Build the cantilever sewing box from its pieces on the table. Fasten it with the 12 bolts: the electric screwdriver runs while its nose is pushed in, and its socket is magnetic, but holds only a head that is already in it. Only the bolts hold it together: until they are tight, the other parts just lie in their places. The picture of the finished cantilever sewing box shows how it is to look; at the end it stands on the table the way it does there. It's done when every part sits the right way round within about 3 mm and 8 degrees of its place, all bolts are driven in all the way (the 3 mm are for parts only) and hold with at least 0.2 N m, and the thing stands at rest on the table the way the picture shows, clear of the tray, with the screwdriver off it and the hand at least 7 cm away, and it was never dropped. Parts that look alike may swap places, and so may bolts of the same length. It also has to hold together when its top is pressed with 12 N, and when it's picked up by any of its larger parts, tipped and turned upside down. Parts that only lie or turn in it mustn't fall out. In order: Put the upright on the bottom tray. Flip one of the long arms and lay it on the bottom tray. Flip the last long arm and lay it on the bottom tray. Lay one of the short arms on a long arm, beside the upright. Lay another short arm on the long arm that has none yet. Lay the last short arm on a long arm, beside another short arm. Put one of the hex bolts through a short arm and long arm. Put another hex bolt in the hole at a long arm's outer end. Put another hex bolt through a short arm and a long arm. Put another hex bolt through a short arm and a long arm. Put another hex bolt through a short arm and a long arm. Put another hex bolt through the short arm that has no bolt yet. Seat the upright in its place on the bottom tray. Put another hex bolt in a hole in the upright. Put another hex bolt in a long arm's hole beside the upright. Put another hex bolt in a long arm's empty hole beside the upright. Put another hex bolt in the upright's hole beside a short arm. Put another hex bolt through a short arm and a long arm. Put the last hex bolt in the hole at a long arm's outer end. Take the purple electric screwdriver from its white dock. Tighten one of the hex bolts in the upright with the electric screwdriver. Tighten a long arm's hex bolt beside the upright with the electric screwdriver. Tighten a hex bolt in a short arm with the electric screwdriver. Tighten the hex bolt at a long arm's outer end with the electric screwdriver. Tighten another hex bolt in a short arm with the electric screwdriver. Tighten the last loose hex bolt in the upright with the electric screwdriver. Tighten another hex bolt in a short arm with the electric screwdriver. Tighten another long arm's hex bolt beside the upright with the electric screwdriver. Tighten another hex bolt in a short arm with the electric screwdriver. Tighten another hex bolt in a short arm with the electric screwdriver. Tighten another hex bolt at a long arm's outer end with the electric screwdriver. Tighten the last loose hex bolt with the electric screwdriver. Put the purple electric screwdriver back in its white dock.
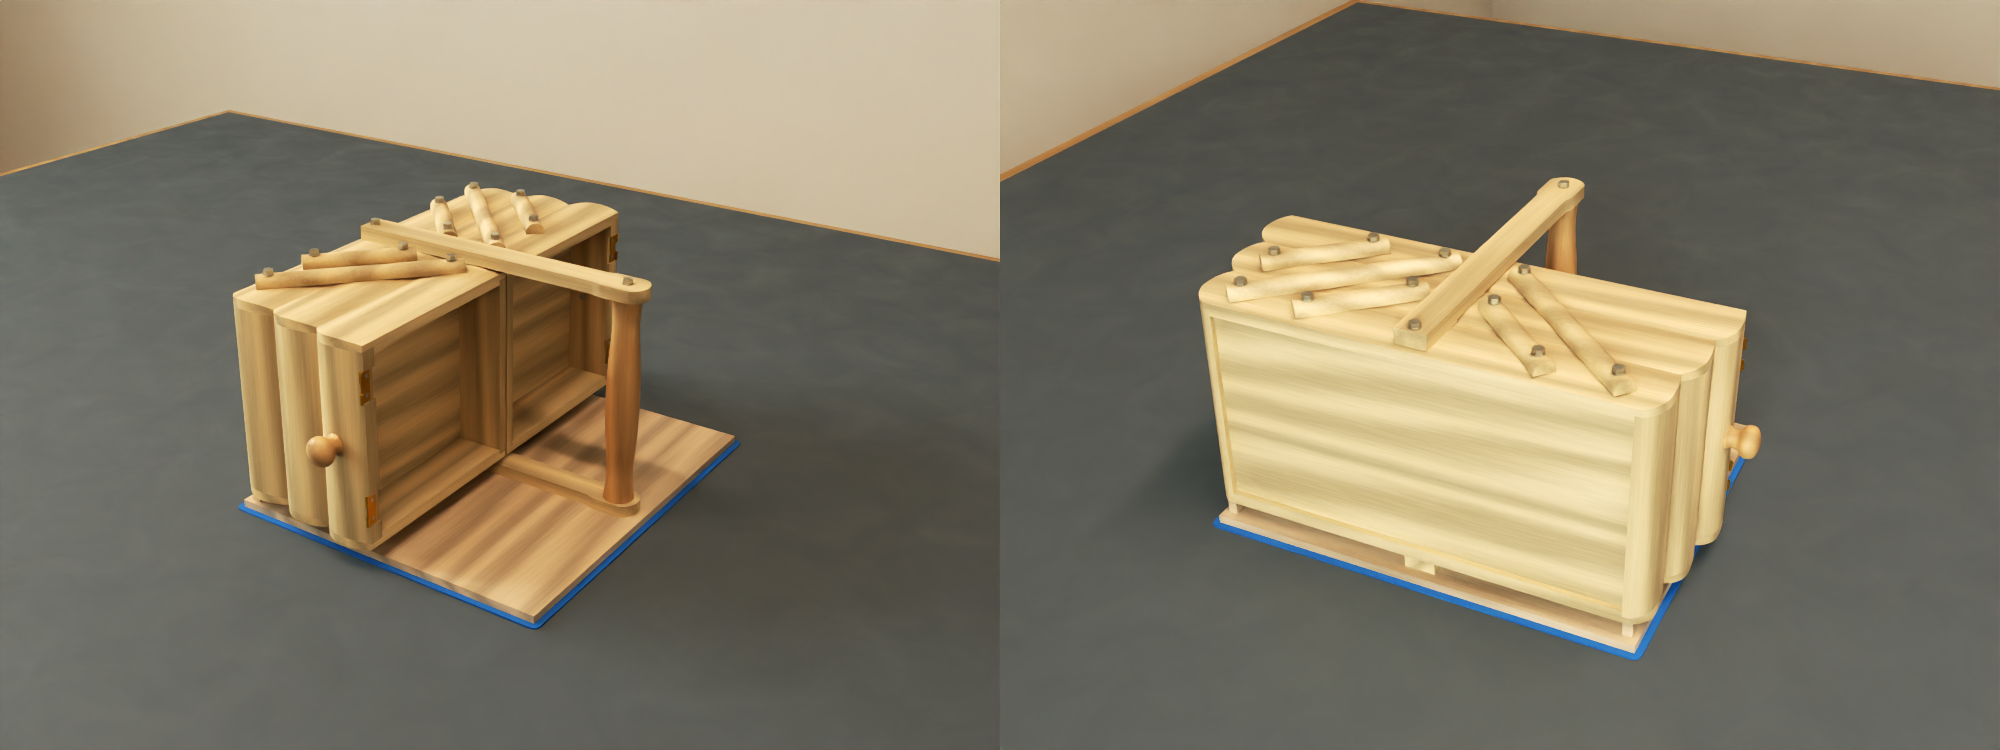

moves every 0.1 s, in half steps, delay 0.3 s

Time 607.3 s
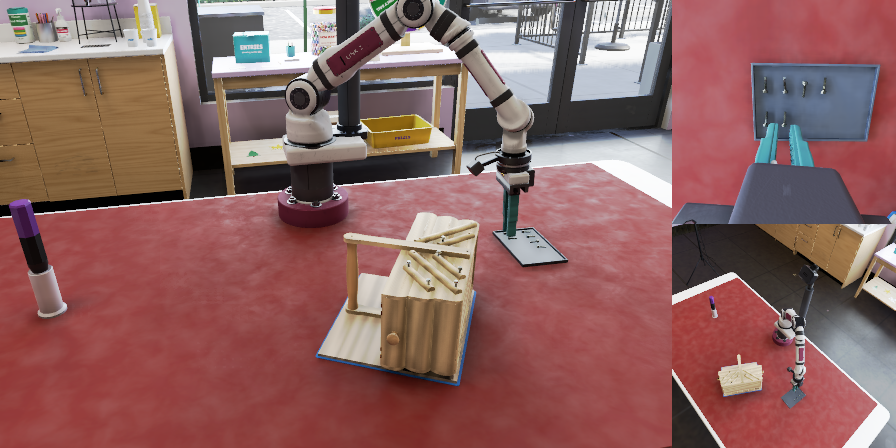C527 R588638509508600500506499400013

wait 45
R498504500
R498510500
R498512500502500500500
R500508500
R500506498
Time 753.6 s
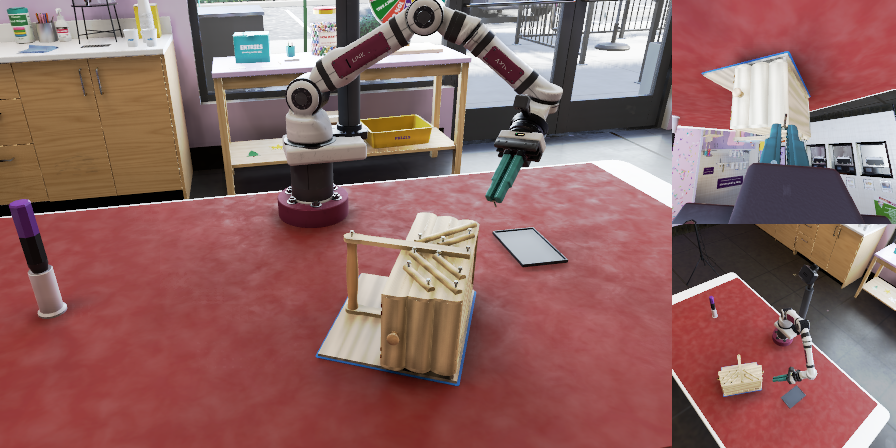C527 R566602473447552432575492435006

R464490456481498531500
R479504471487498521500
R489510486
R498514496
R500514500
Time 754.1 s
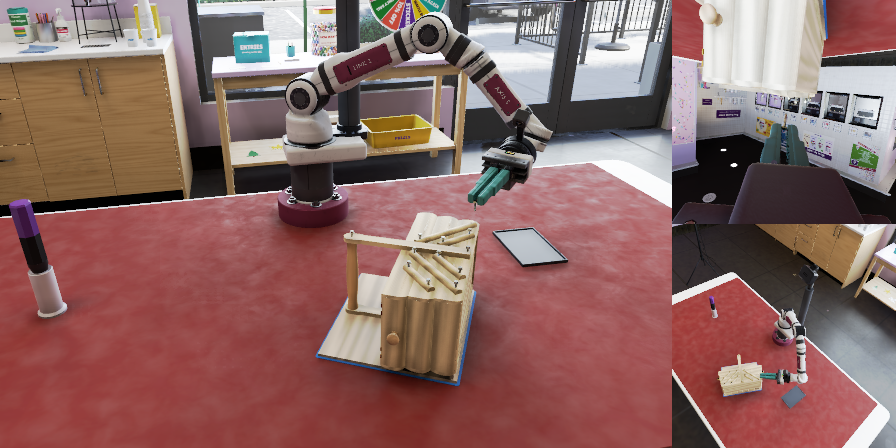C527 R554596458438516423578503438006

R500512500
R500508500
R500506500
hold
hold
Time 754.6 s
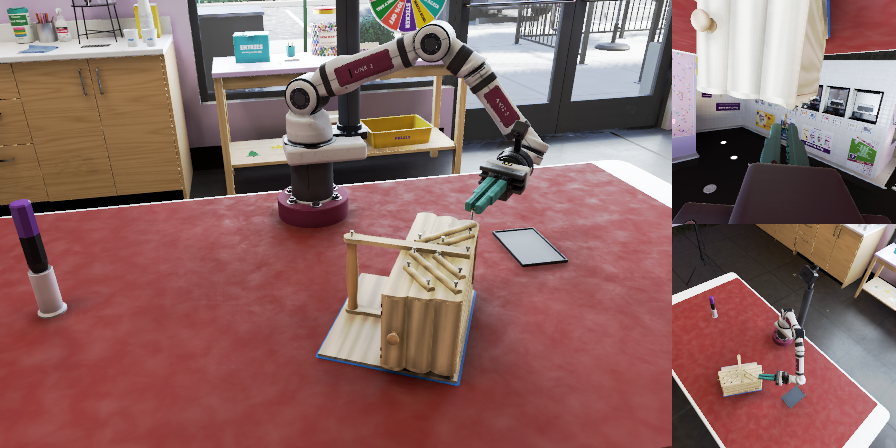C527 R553599457438513422579503438006

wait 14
R500500498
R500502498498500502500
R500504498
hold
R500504500
R500504500
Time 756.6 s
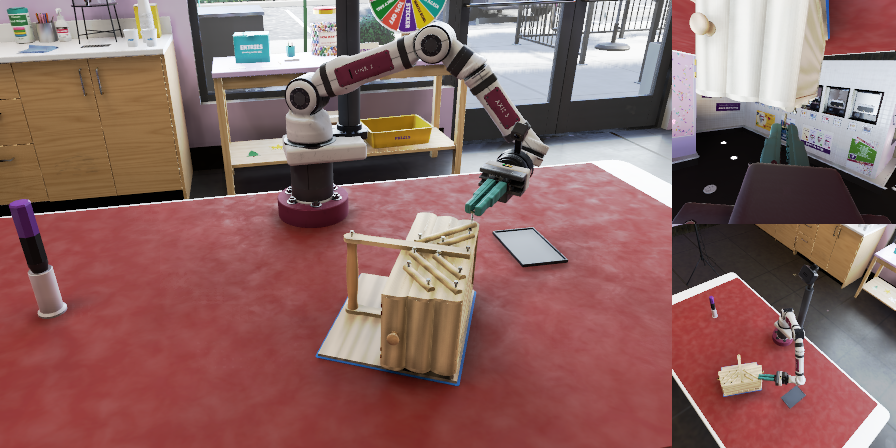C527 R553599457438513422578503438006

R500504500
R500504500
R502506500
R502506500
R500506500
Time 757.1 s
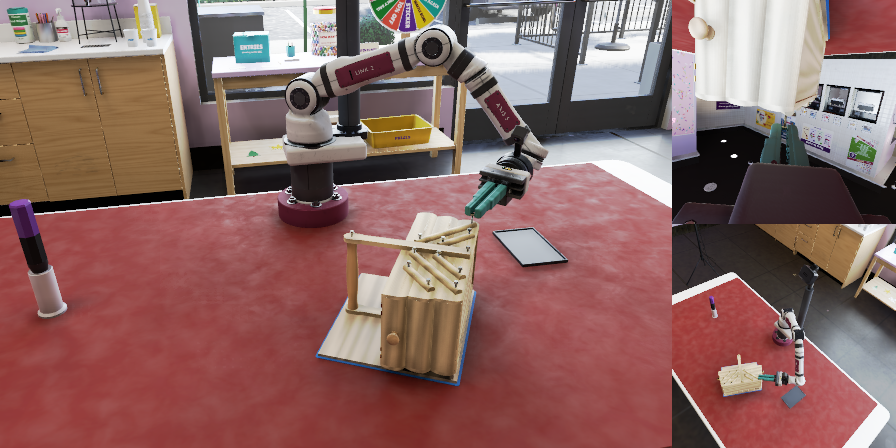C527 R553600457438512422578503438006

R500506500
hold
R500502500
R500502500
R500504500
